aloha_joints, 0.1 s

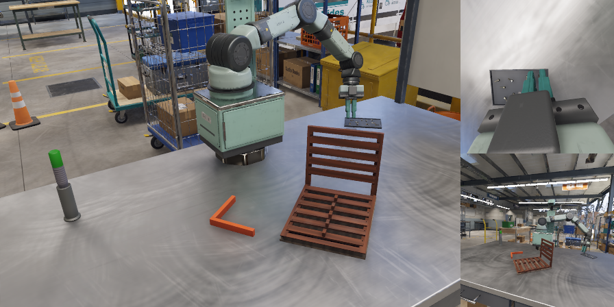R joints -107 73 -21 68 0 59 132, 28 506 45, 37 -27 -89, -58 -81 0, 11. Camera 1164 -625 656, -80 40 -44, 47 88 -6
[-1.859, 1.272, -0.365, 1.191, 0.006, 1.029, 2.308, 0.12]

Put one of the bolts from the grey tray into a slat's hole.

[-1.862, 1.278, -0.368, 1.181, 0.003, 1.041, 2.310, 0.12]
